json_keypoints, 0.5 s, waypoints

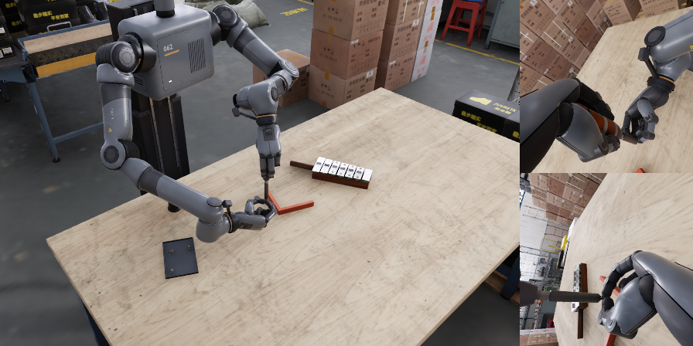R 548 -75 91, -32 94 8, 82 32 -48, 0, tips 18 40 108, 25 53 108, 6 45 64, -14 43 56. L 549 -79 217, -2 5 -100, -76 65 5, 21, tips 17 -27 124, 25 -64 124, 6 -65 124, -14 -43 56. Base. Camera 1245 -891 991, -53 60 -59, 75 66 -1
{"right": {"points": [585.9, -188.6, 81.3, 539.5, -78.4, 95.7, 555.9, -72.1, 86.2], "thumb": [17.6, 39.7, 107.8], "index": [24.5, 53.3, 108.2], "middle": [5.6, 45.1, 63.7], "ring": [-13.5, 42.6, 56.5]}, "left": {"points": [551.4, -85.1, 336.9, 533.8, -65.3, 218.1, 565.0, -92.1, 216.2], "thumb": [16.8, -26.6, 123.6], "index": [25.1, -63.9, 123.9], "middle": [5.6, -64.6, 124.4], "ring": [-13.6, -42.9, 56.1]}, "base": [0.0, 0.0, 0.000]}

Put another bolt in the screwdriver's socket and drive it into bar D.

{"right": {"points": [585.9, -188.9, 81.8, 539.6, -78.7, 96.3, 556.0, -72.3, 86.8], "thumb": [19.0, 43.3, 105.6], "index": [24.5, 48.6, 105.3], "middle": [5.6, 45.2, 63.6]}, "left": {"points": [554.4, -87.3, 337.3, 542.3, -72.2, 218.2, 562.3, -89.3, 216.9], "thumb": [21.1, -59.5, 110.7], "index": [24.1, -49.9, 118.9], "middle": [5.6, -47.7, 116.5], "ring": [-13.4, -42.4, 56.2]}}
